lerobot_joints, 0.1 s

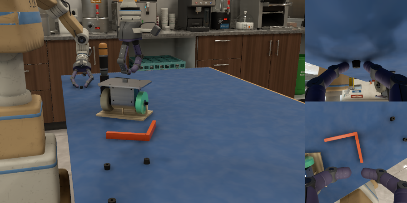R joints 116 35 -123 114 -65 12 -65, 362 -266 957, -1 0 -100, -64 -77 1, 15, tips 0 -16 130, 0 16 131. L joints 64 57 -126 49 -34 69 -93, 263 440 775, -12 -73 -67, 98 -17 1, 24, tips 0 21 146, 0 -20 147. Torso joints 529. Base. Camera 167 -1175 1139, 26 93 -27, 96 -27 0
{"right_j1.pos": 116.4, "right_j2.pos": 34.7, "right_j3.pos": -123.1, "right_j4.pos": 114.0, "right_j5.pos": -65.5, "right_j6.pos": 12.0, "right_j7.pos": -64.5, "right_grip.pos": 12, "right_thumb_x.pos": 0.0, "right_thumb_y.pos": -15.8, "right_thumb_z.pos": 129.9, "right_index_x.pos": 0.0, "right_index_y.pos": 15.7, "right_index_z.pos": 130.5, "left_j1.pos": 63.6, "left_j2.pos": 57.4, "left_j3.pos": -126.0, "left_j4.pos": 48.6, "left_j5.pos": -34.0, "left_j6.pos": 69.4, "left_j7.pos": -93.3, "left_grip.pos": 19, "left_thumb_x.pos": 0.0, "left_thumb_y.pos": 21.1, "left_thumb_z.pos": 146.1, "left_index_x.pos": 0.0, "left_index_y.pos": -19.8, "left_index_z.pos": 146.8, "t1.pos": 528.8, "forward.pos": 0.0, "left.pos": 0.0, "turn_left.pos": 0.0}

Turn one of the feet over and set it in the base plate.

{"right_j1.pos": 116.4, "right_j2.pos": 34.7, "right_j3.pos": -123.1, "right_j4.pos": 114.0, "right_j5.pos": -65.5, "right_j6.pos": 12.0, "right_j7.pos": -64.5, "right_grip.pos": 12, "right_thumb_x.pos": 0.0, "right_thumb_y.pos": -15.4, "right_thumb_z.pos": 130.0, "right_index_x.pos": 0.0, "right_index_y.pos": 14.9, "right_index_z.pos": 130.5, "left_j1.pos": 64.5, "left_j2.pos": 58.3, "left_j3.pos": -125.7, "left_j4.pos": 50.7, "left_j5.pos": -34.8, "left_j6.pos": 67.1, "left_j7.pos": -93.3, "left_grip.pos": 20, "left_thumb_x.pos": 0.0, "left_thumb_y.pos": 21.3, "left_thumb_z.pos": 146.1, "left_index_x.pos": 0.0, "left_index_y.pos": -20.8, "left_index_z.pos": 146.5, "t1.pos": 528.8, "forward.pos": 0.0, "left.pos": 0.0, "turn_left.pos": 0.0}
